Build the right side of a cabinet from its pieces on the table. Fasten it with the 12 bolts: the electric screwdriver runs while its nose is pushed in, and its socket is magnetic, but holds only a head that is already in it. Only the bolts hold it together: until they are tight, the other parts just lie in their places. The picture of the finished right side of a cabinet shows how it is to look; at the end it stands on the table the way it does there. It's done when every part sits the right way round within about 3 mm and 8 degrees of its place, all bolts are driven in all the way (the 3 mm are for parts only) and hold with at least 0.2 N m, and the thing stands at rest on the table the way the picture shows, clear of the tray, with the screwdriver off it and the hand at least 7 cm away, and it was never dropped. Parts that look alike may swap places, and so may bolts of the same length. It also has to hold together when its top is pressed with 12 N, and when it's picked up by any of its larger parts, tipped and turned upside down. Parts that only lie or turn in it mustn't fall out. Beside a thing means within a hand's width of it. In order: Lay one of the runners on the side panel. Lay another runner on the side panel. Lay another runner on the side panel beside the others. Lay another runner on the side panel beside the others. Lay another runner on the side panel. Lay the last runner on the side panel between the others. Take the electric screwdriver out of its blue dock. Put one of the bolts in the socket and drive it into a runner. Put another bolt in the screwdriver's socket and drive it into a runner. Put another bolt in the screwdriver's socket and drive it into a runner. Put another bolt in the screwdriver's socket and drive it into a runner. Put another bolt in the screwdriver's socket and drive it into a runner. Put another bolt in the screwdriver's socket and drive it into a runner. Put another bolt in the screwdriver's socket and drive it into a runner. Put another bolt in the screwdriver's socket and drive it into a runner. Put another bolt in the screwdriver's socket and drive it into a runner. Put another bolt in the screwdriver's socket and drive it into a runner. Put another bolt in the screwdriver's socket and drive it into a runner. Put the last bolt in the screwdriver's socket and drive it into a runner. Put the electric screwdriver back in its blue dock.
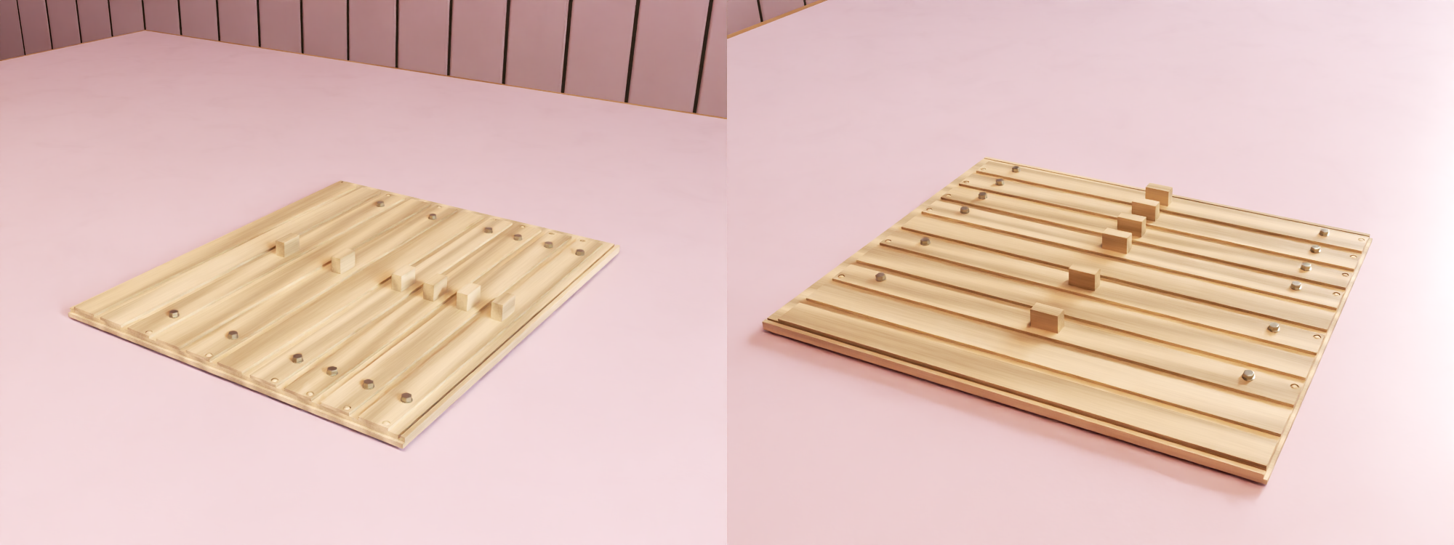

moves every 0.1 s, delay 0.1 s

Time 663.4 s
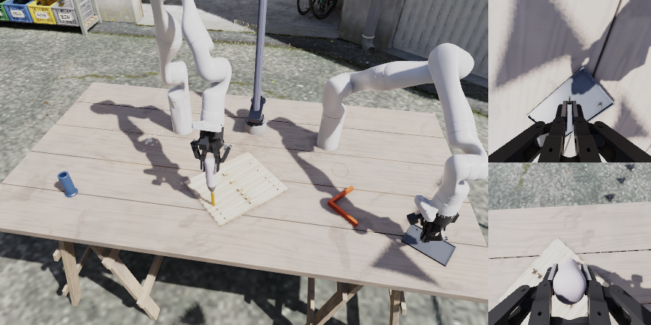C543 R469708463493593464402501521035e436588544 L647747423499600501489499599006e647626490

R490499501498500493500 L506509507
R488500502498500493500 L505509506
R487500503498500492500 L503509503
R486501502498500491500 L500508501
R486501502498500491500 L500507500
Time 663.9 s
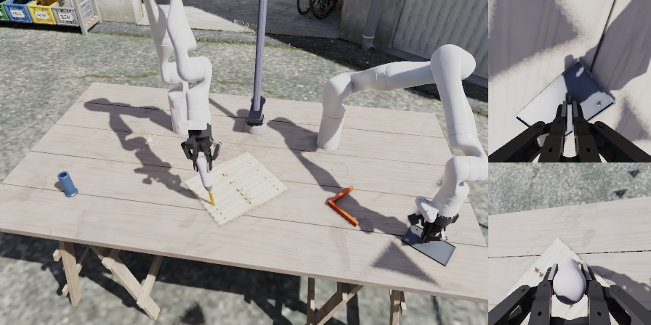C543 R462708464507592462403516520035e426585549 L649752426499600501489499599006e649627490

R487502503498500492500 L500504500
R487502503499501491500
R487502502499501492500
R488502501499500493500e480502501 L500500499500500500514
R490501501499500494500 L500500499500500500506
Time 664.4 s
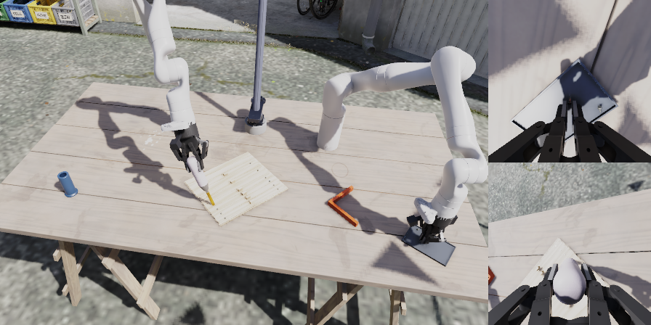C543 R455710465521589460407531519035e415585551 L649753426499600501489499599006e649628490

R491500501499501495500
R493499501499500496500
R495498500500500497500
R497495500500500498500e485503501 L500499500
R498493500 L500498500
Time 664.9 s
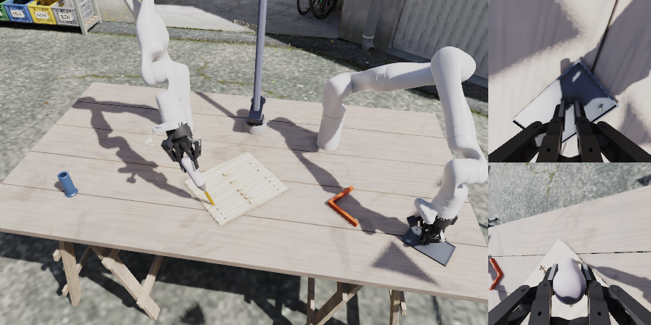C543 R452709466526587459409537519035e407586552 L649753425499600501489499599012e649628490

R498494500500500499500 L500496500500498500500
R500494500 L499494500500496500500
R504493501501502499500 L498493500500491500500
R508490502502504498500 L497494501500485500497
R518489503504507497500 L498495501500478501500
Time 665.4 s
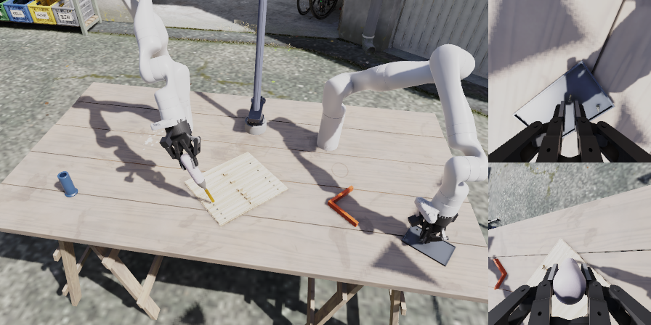C543 R453706466527587459410538523035e407586554 L648750426499600501476499597010e647626490

R525490504506510496500 L498497500500474501500
R531493506507511497500 L498498499500474501500
R529496505506512497500 L496499499500478501500e485493494
R529498505506512496500e525499496 L498499500500480500500e481491493
R528499505506512496500 L497500500500481500500e480492492
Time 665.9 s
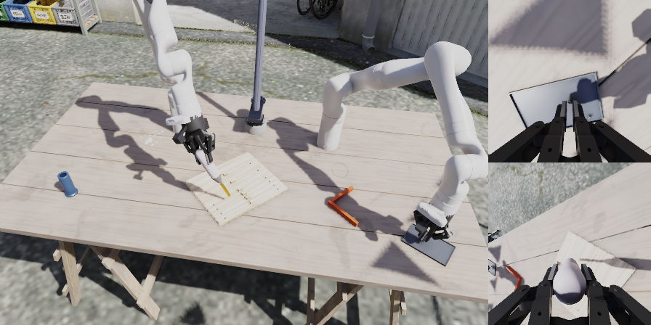C543 R467703468525590465420540545035e419584553 L647749425497600500437499578008e641622488

R531498505507513497500e527500496 L498500500500480500500e480494492
R533499506508514497500e530501495 L498499500500479501500
R536498506507514497500 L498499499500479501500
R536498507507515497500e529503495 L497500500501478501500
R539499507508516497500e533504495 L496500499501476500500
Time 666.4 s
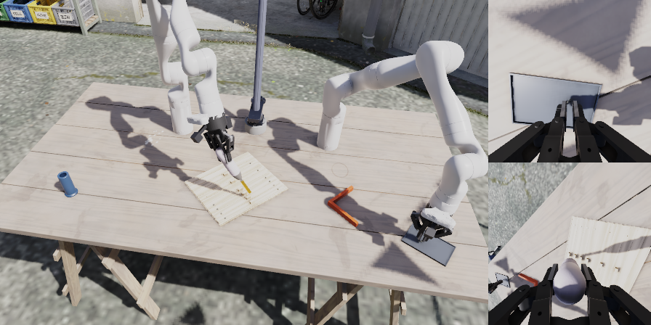C543 R485703471521593471437536569035e433585551 L645749425496600499412497548008e634620485

R540500507509517497500e536506495 L497500499501475500500
R543499508509518497500e538507496 L497500500501474501500
R545497508509519497500e541508499 L497500500501472501500
R546497508509520497500e544510501 L497499499501471501500
R545500508509520498500e547514502 L496500499501470501500
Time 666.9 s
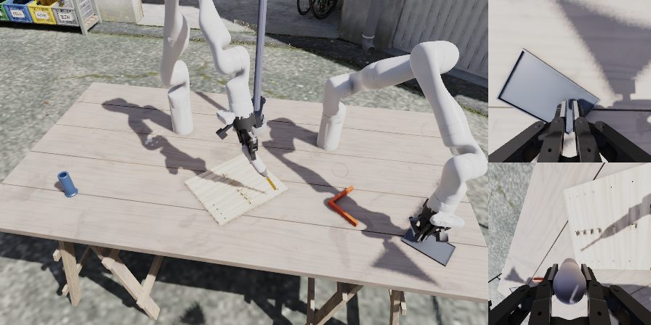C543 R507703475517597481466524591035e454589549 L643749425495600499400495500008e629619483

R544501508508518499500e544515501 L498500500501469500500
R537501507506515499500 L496500499501468501500
R529500505504512499500 L495500499502468501500
R517499502503508499500 L496500500502468501500
R510499501502504499500 L496500499502469501500
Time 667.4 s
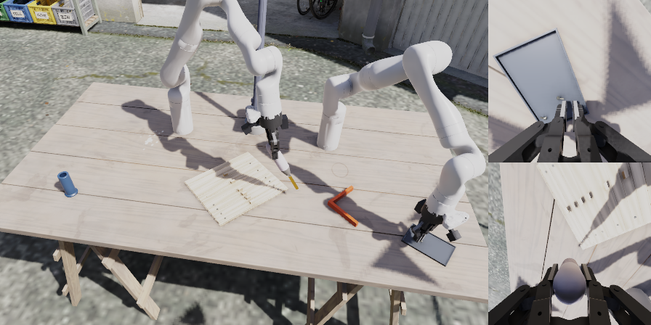C543 R524703478514598487491514599035e471596548 L642749425494600499417495444008e622619480

R503499500501502499500 L497499500502469501500
L497499500502468501500
R500499500 L496500501502467501500e480501492
L496500501503467501500e471504487
L496500500503467501500e472505487
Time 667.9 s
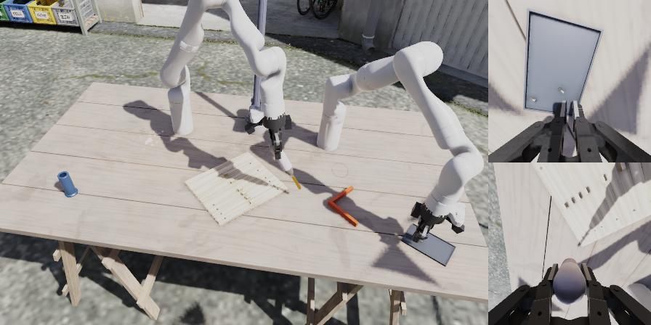C543 R525704478514598488493513599035e471596548 L640749425493600499463497407008e613619476

L497500499502468501500
L497500499502472501500
L497501499502478501500
L498500499501486501500
L500500500501492500500
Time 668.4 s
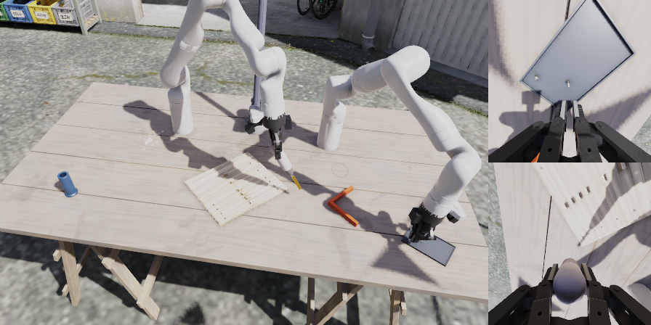C543 R525704478514598488493513599035e471596548 L638749424492600499508500400008e607621474

hold
hold
L501500501500500500500
hold
hold
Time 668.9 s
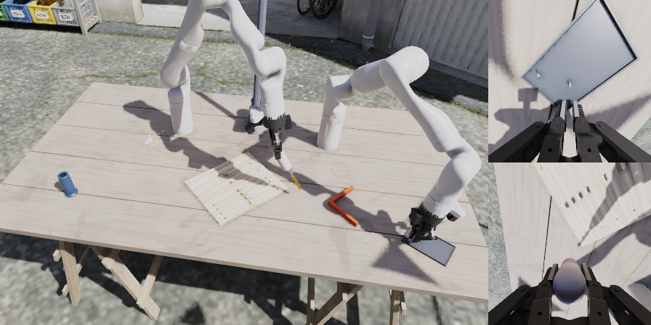C543 R525704478514598488493513599035e471596548 L638749425492600500511500401008e606621473

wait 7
L501500500
L503501500
L507502501
L511504501
L512505501
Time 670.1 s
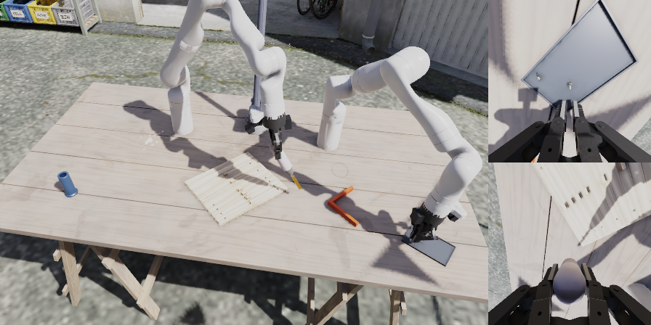C543 R525704478514598488493513599035e471596548 L640750425492600500511500401008e608622473

L509506501
L505506501
L501506500
L500505500
L500504500
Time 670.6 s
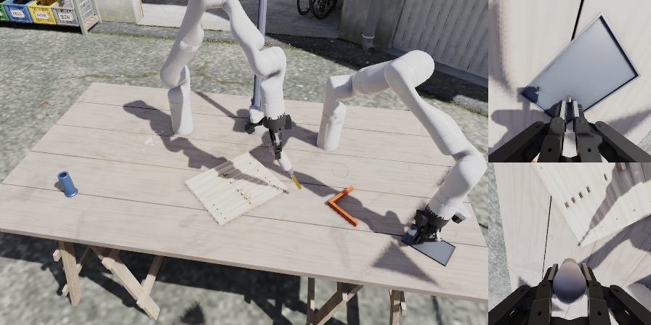C543 R525704478514598488493513599035e471596548 L643753425492600500511500401008e610624472

hold
hold
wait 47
L500501500500500500492
hold
hold
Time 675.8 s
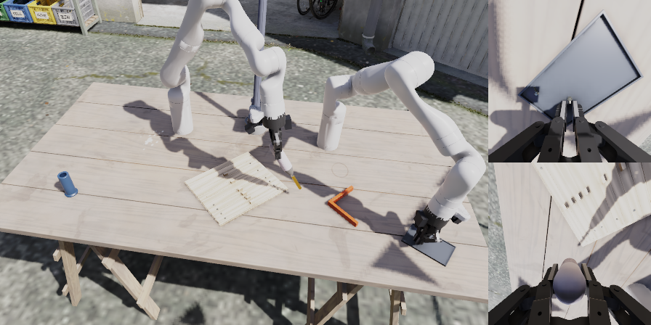C543 R525704478514598488493513599035e471596548 L644753425492600499511500401008e610624472

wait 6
L500500500
L500499500
L500495500
L500489500
L500485499
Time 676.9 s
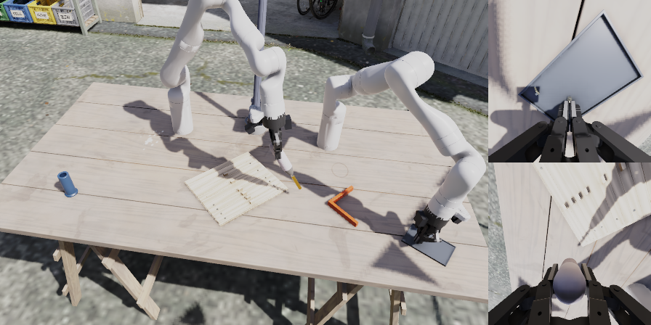C543 R525704478514598488493513599035e471596548 L644752425492600499511500401002e610623473

L499486500
L499489500
L500491499
hold
hold
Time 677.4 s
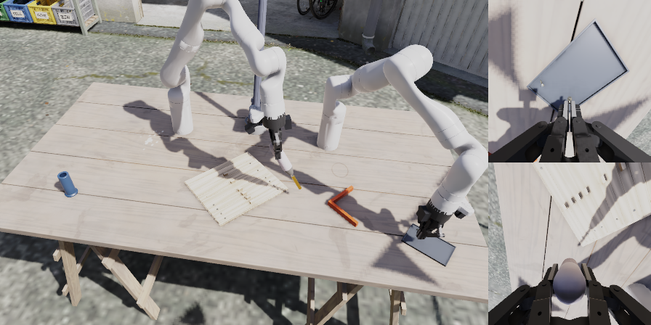C543 R525704478514598488493513599035e471596548 L643746425492600499511500401002e609620474

hold
hold
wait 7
L499499501500502500500
L496499502500504501500
L491498505499509502500
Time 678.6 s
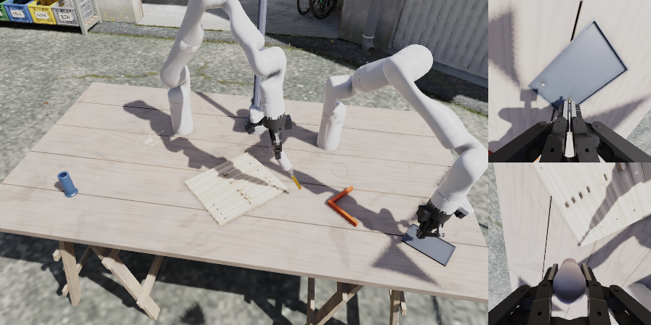C543 R525704478514598488493513599035e471596548 L643746425491600500508500400002e609620475

L486497508499516503500
L480496511498522504500
L476495514497527505500e511486516
L473496516496531506500e522485521
L472495516495533507500e531486525
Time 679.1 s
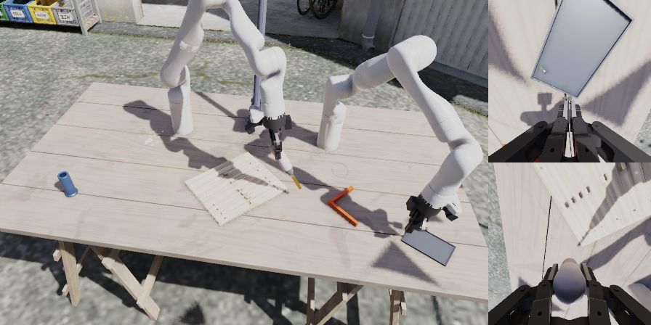C543 R525704478514598488493513599035e471596548 L632744432484599500467495406002e614614482

L469495517495534507500e534490525
L469495516494533507500e536493526
L469494515493532508500e535496524
L471494515492532508500
L471495515492532508500e520499515
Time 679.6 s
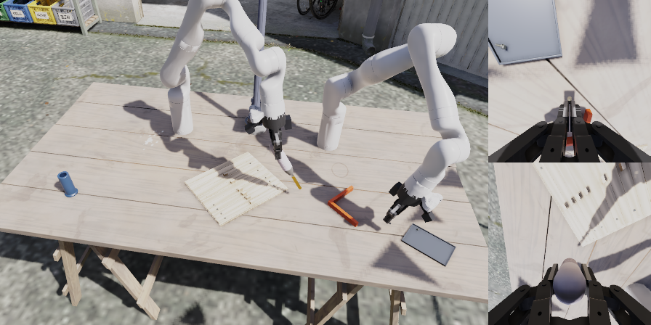C543 R525704478514598488493513599035e471596548 L616741440472596502421478443002e630610494

L470496516491531508500
L471498516491530508500
L471498516490530508500
L472500517489531508500
L471501517488530508500
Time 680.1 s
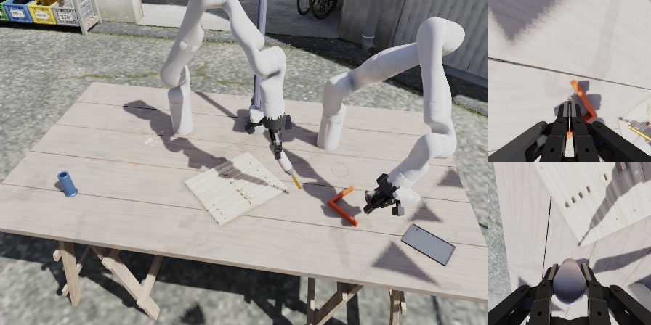C543 R525704478514598488493513599035e471596548 L601740448461592505408461500002e639611499

L471500517487530509500
L470499517487530509500
L470499517486530509500
L469499517485530509500
L470499517484530509500e525518505
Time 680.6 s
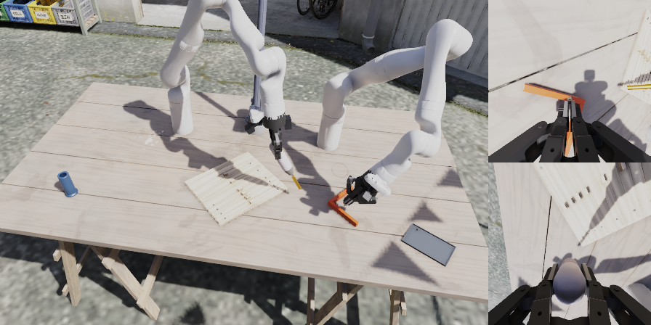C543 R525704478514598488493513599035e471596548 L585740457450587507431456558002e648615503

L470500517484530510500
L470500516483529510500
L470500517482528510500
L470504518481527510500
L471509517482526509500
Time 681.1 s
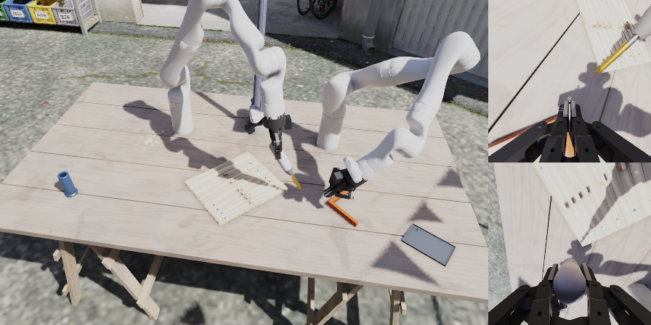C543 R525704478514598488493513599035e471596548 L569740466440579509480474594002e660627503

L472513515483524509500
L474516513485520508500
L480515510488515506500
L486510508491510504500
L493504505495506502500
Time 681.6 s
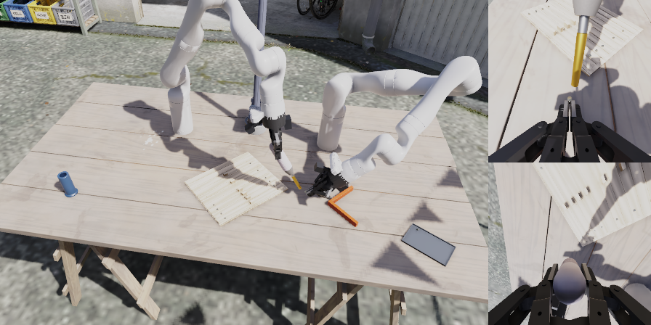C543 R525704478514598488493513599035e471596548 L557747473434574511514498599002e666642496

L496501502
L499500500
hold
L500500500
hold
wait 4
